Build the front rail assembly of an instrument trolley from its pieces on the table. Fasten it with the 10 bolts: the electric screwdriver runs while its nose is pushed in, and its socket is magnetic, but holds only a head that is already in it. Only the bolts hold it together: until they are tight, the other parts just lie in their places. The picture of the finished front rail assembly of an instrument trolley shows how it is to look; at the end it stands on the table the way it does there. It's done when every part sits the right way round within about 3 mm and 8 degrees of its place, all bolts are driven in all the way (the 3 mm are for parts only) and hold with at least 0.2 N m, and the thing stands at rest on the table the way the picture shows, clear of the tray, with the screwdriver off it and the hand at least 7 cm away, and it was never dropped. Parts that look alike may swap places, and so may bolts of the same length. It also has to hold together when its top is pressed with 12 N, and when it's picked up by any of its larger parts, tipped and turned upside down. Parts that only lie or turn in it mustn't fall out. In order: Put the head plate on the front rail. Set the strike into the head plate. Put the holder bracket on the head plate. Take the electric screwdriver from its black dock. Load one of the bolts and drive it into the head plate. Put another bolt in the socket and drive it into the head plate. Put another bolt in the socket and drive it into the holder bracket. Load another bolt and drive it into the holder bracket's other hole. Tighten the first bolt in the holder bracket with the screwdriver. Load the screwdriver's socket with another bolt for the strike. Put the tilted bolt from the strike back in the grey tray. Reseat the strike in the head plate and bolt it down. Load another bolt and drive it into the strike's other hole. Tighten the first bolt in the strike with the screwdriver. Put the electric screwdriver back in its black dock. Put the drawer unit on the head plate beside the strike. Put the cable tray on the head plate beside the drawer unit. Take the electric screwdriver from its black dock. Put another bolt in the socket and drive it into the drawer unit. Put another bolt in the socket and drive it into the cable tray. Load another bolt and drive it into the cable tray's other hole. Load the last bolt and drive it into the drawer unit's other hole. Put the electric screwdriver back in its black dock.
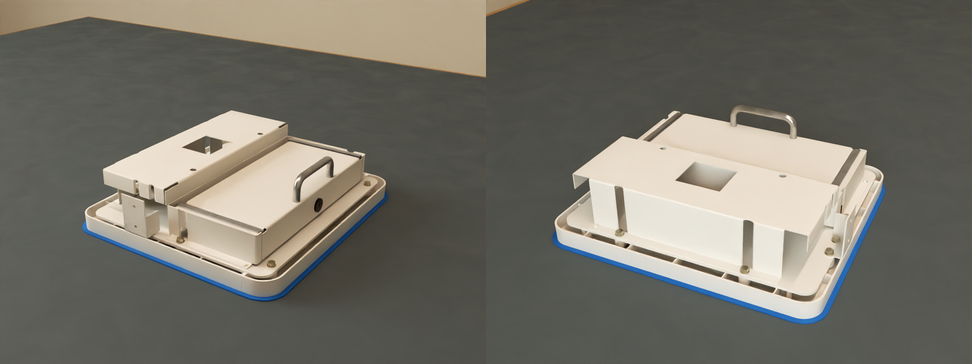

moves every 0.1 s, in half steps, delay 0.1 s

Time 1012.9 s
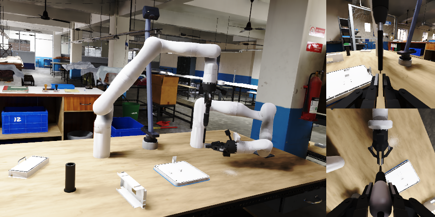C511 R565569601501600498496498400034e486489593 L571619601400505503503501600008e674574661

R443502444 L563494497497500492500
R428516432 L564490495492502480500
R425516429 L547484494485504466500
R425514429499500502500 L528478493479506455500
R427516430 L520476494479506450500
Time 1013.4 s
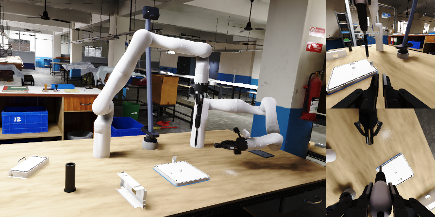C511 R550571586501600498496499400034e471481587 L585617599402520503504506600008e674562664

R428516428 L519476493480508448500
R426514427501500503500 L521476492480510448500
R428516428 L521478492482512449500
R429520431 L523478493482512449500
R439530442 L521478492484514450500
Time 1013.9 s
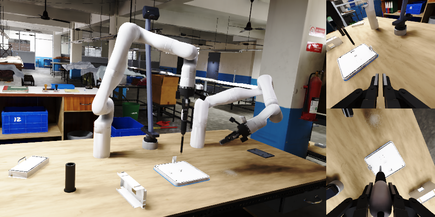C511 R531576567500600499497499400034e456475584 L591611598422562502519520596008e664527665

R457546460 L522476495486516451500
R476556480 L522476495487518449500
R490556493 L525476494488518450500
R498540499 L521474492490518451500
R499518502 L523474493491518449500
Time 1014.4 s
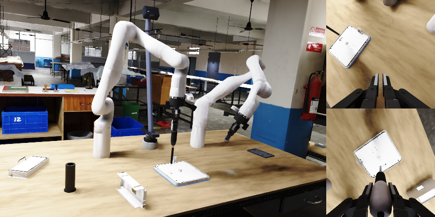C511 R521588558500600499496499400034e453475581 L598605596457590501543519588008e644499665

L520474494493518450500
R502498501 L521476497496518454500
L515482496498514466500
L506492496500506482500
hold
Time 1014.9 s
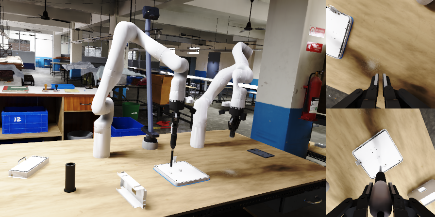C511 R521591558500600498496498400034e454475581 L603598594497600499561503579008e621483663

L500500500500500500500
hold
hold
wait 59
R499500497
R500502491498500499500
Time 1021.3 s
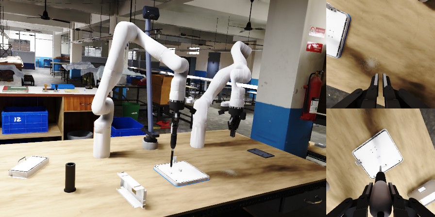C511 R521591558500600499496499400034e454475580 L603598594499600499561501579008e619482662

R499506488
R499510493
R495512496
R495506497
R493500497
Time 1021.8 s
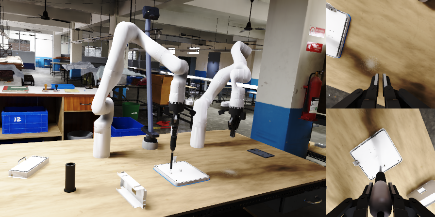C511 R520593557500600498496498400034e454476580 L603598594499600499561501579008e619482663

R491498496
R492498494
R494498495
R495498497
R495498497
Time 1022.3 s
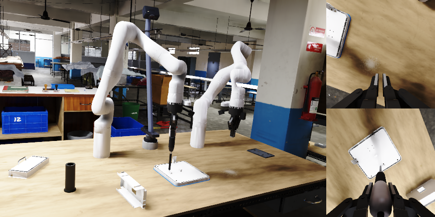C511 R518593555500600498496498400034e453475580 L603598594499600499561501579008e619482663

R496498498
hold
hold
R500498500
hold
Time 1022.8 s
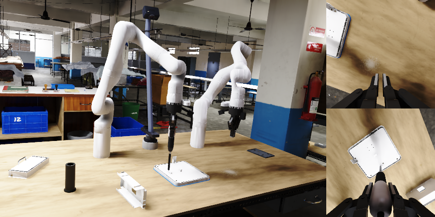C511 R517593555500600498496498400034e452475580 L603598594499600499561501579008e619482663

hold
hold
hold
hold
hold
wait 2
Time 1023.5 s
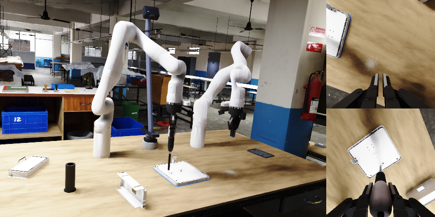C511 R517593555500600498496498400034e452475580 L603598594499600499561501579008e619482663

hold
hold
hold
hold
hold
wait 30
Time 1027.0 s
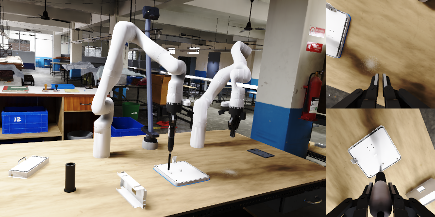C511 R517593555500600498496498400034e452475580 L603598594499600499561501579008e619482663

hold
hold
hold
hold
hold
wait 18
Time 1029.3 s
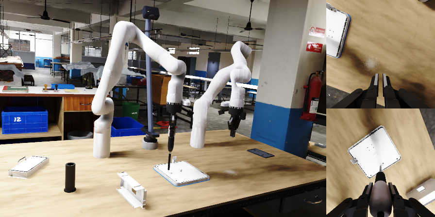C511 R517593555500600498496498400034e452475580 L603598594499600499561501579008e619482663

hold
hold
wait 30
R502498501
R506498505
R506498505
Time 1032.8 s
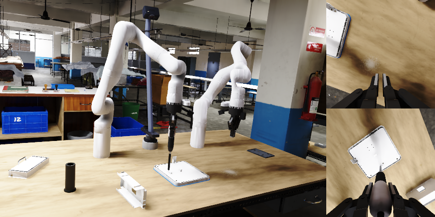C511 R518593555500600498496498400034e452475580 L603598594499600499561501579008e619482663

hold
hold
hold
hold
R502498501
hold
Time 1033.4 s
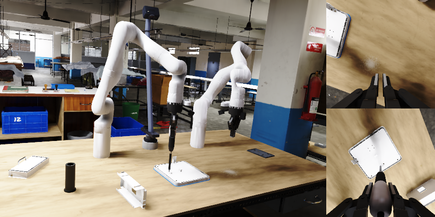C511 R518593556500600498496498400034e453475580 L603598594499600499561501579008e619482663

hold
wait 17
R500500500
R500502500
R500504500
R500504500
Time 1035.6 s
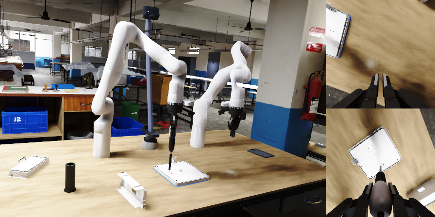C511 R519594556500600498496498400034e453475580 L603598594499600499561501579008e619482663

R500504500
R500504500
R500504500
hold
hold
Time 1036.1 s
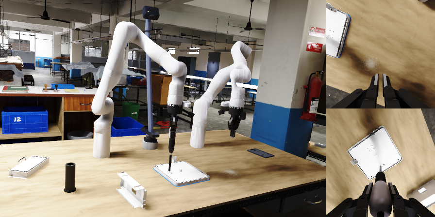C511 R519595556500600498496498400034e454476579 L603598594499600499561501579008e619482663

hold
hold
hold
hold
hold
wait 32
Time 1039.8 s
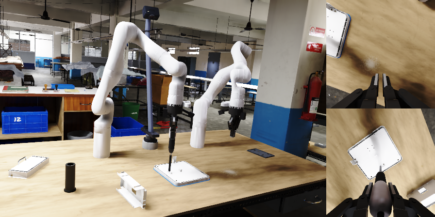C511 R519595556500600498496498400034e454476579 L603598594499600499561501579008e619482663

hold
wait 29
R500500500
R500506500
R500508500
R500510500
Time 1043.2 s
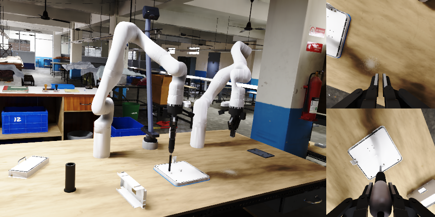C511 R519596556500600498496498400034e454476579 L603598594499600499561501579008e619482663

R500510500
R498510499
R498510499
hold
R499510502
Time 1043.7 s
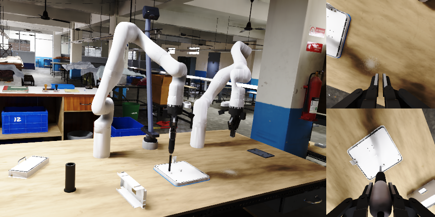C511 R519596556500600498496498400034e454476579 L603598594499600499561501579008e619482663

hold
hold
hold
hold
hold
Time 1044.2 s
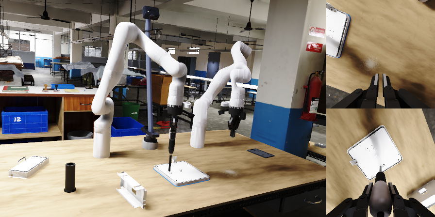C511 R519596556500600498496498400034e455476579 L603598594499600499561501579008e619482662

R498510499
hold
hold
R499510502
hold
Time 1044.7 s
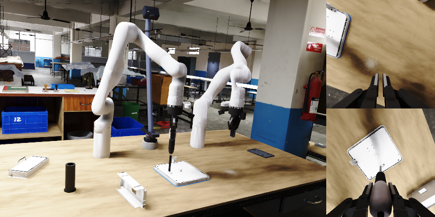C511 R519596556500600498496498400034e455476579 L603598594499600499561501579008e619482663

hold
R498510499
hold
hold
hold
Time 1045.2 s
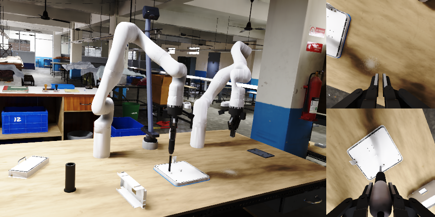C511 R519597556500600498496498400034e455476579 L603598594499600499561501579008e619482663

R499512502
hold
hold
hold
R498510499
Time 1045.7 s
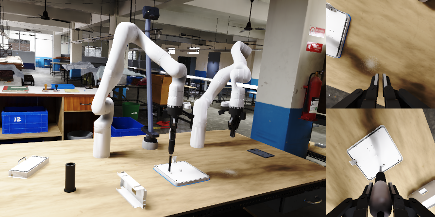C511 R519597556500600498496497400034e455476579 L603598594499600499561501579008e619482662

hold
hold
hold
R500512500
hold
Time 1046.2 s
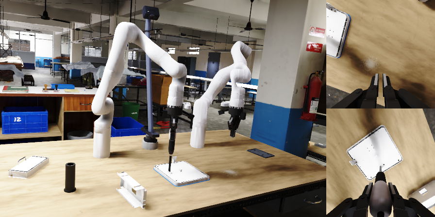C511 R519597556500600498496498400034e455476579 L603598594499600499561501579008e619482663

hold
hold
R497512501
hold
hold
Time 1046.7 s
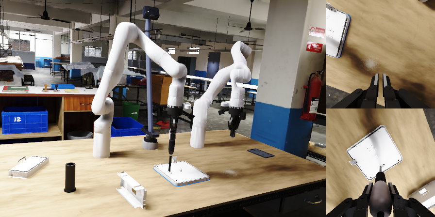C511 R519597556500600498496498400034e455476578 L603598594499600499561501579008e619482662

hold
hold
Re501504489
hold
hold
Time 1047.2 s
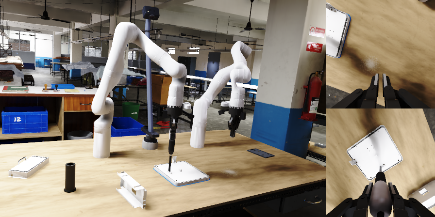C511 R519597556500600498496498400034e455476578 L603598594499600499561501579008e619482663

hold
hold
R500508500
R500494500
R499480502
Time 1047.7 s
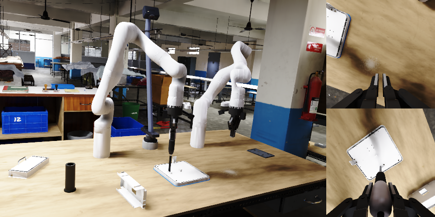C511 R519597556500600498496498400034e454476578 L603598594499600499561501579008e619482663

R497470501
R504462500
R522476491
R532492489502500501500
R524500491
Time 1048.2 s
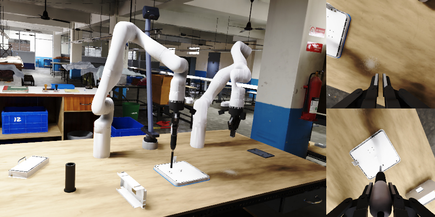C511 R521591555500600498496498400034e453476579 L603598594499600499561501579008e619482663

hold
hold
hold
R500496500
hold
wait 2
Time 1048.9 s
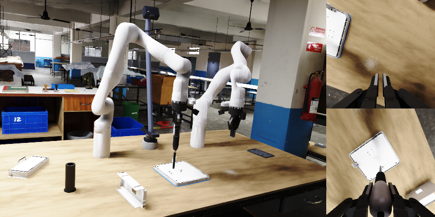C511 R523591554500600498496498400034e456477577 L603598594499600499561501579008e619482663

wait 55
R496502494
R491506487
R488508483
R491508487
R495506491
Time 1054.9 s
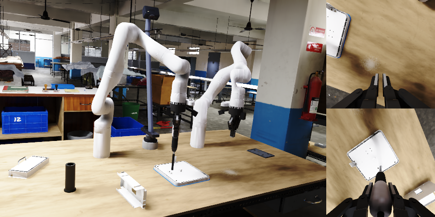C511 R522592552500600498496498400034e455477576 L603598594499600499561502579008e619482663

R497504496
hold
hold
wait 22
R500502500
R500506500
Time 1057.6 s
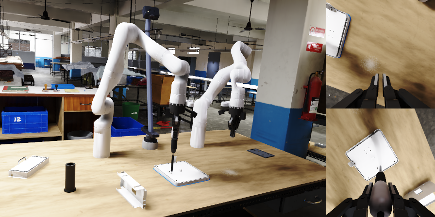C511 R521593551500600498496498400034e455477576 L603598594499600499561501579008e619482662

R498512499501500498500
R500510500
R498510499
R500510500
R500512500
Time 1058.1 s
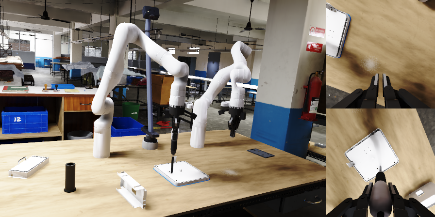C511 R521596551501600499496499400034e456477575 L603598594499600499561502579008e619482663

hold
R500510500
R500510500
R500510500
R500512500
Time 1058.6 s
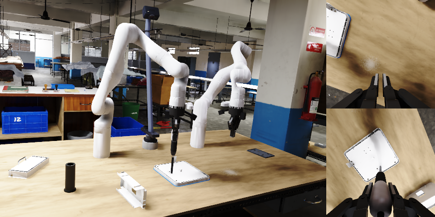C511 R521597551501600499496499400034e456478575 L603598594499600499561501579008e619482663

hold
R500512500
hold
hold
hold
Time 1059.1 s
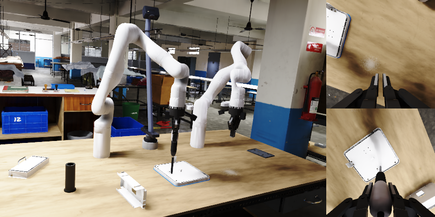C511 R521597551500600499497499400034e457478574 L603598594499600499561501579008e619482663

R500512500
hold
hold
hold
hold
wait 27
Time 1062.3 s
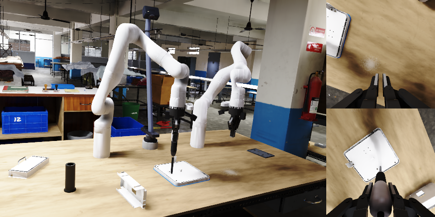C511 R521597551500600499496499400034e457478574 L603598594499600499561501579008e619482663

hold
hold
hold
hold
hold
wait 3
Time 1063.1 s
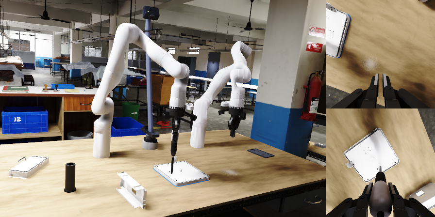C511 R521597551500600499496499400034e457478574 L603598594499600499561501579008e619482663

hold
hold
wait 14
R497506501
R497486501
R499462502
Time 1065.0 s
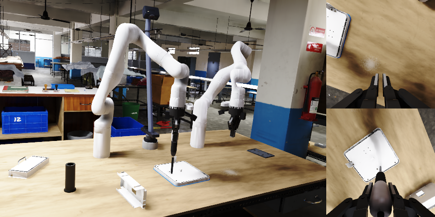C511 R521597551500600499496499400034e456478575 L603598594499600499561501579008e619482662

R500446500
R501430498
R496424498
R487418494500498500500
R458434480500496500500
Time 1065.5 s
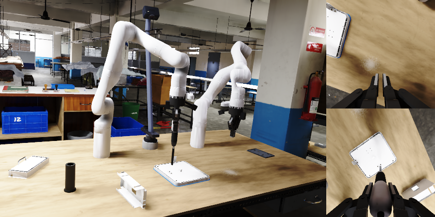C511 R521583551501600499496499400034e451475578 L603598594499600499561501579008e619482662

R428458466500494500500
R410476457502492501500
R407482453500492500500
R405488453499492502500
R405486453499492502500
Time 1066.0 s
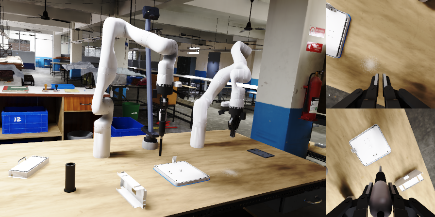C511 R502572542501600499503499400034e438471584 L603598594499600499561502579008e619482663

R406486455502490501500
R406486455500490500500
R404488454499492502500
R406488455499492502500
R406488455502492501500
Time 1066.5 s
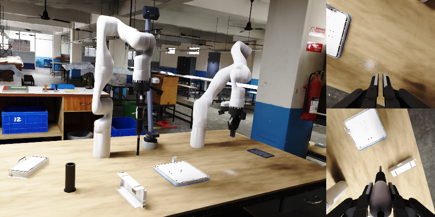C511 R477569530501600498511498401034e429469591 L603598594499600499561502579008e619482663

R403488456500492500500
R404488454499492502500
R404488454499492502500
R404488454499492502500
R404488454500492500500
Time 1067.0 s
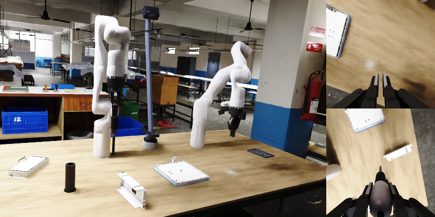C511 R451566518501600498519498402034e426469592 L603598594499600499561502579008e619482663

R407486453500490500500
R404486454499492502500
R404486454499492502500
R410496457499492502500
R431530467500494500500
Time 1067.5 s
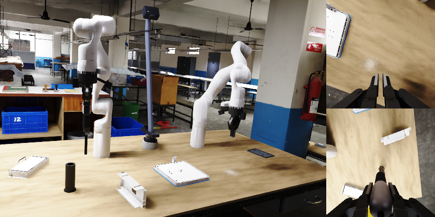C511 R425562506501600498528498404034e424470584 L603598594499600499561502579008e619482663

R457564479500496500500
R479578492
R495572497
R502570501499500502500
R504568502
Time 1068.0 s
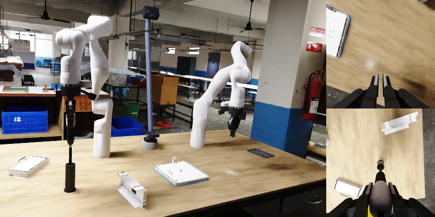C511 R414577501501600499531498405034e422472576 L603598594499600499561502579008e619482663

R504564502
R502554501
R501532503
hold
hold
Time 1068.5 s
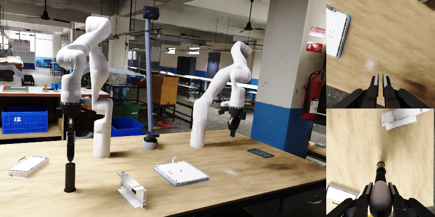C511 R414593501501600499531499405034e421474570 L603598594499600499561501579008e619482663

hold
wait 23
R501502498
R501508498
R500512500
R500510500
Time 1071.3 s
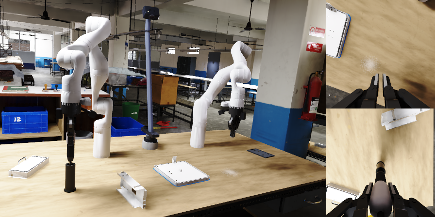C511 R414593501501600499531498405034e421474569 L603598594499600499561501579008e619482663

R501508498
R501510498
R501510498
R500510500
R500506500
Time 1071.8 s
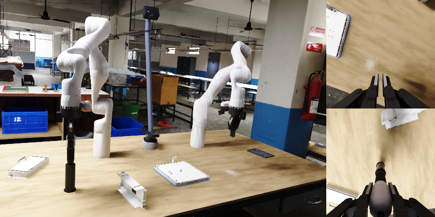C511 R415597501501600499531499405034e421475568 L603598594499600499561501579008e619482663

R500506500
hold
R500504500
R500502500
R500504500
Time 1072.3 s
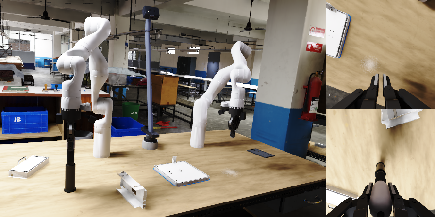C511 R415599501501600499531498405034e421475567 L603598594499600499561501579008e619482663

R500502500
R500504500
R500506500
R500498500
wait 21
R500500500500500500530
hold
hold
hold
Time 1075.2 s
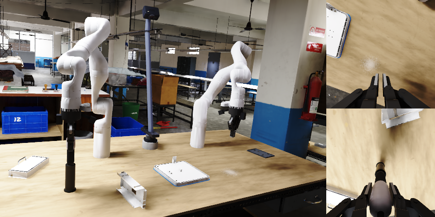C511 R415599501501600498531498405049e421475567 L603598594499600499561501579008e619482663

hold
hold
hold
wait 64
R500484500
R500460500
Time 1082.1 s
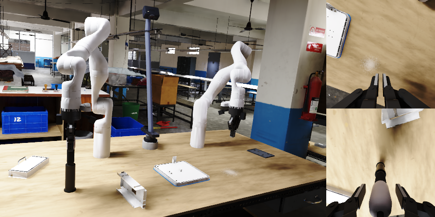C511 R415599501501600499531499405064e421475567 L603598594499600499561501579008e619482663

R500444500
R498442499
R498436499
R498424499500500500496
R485436508502514501500
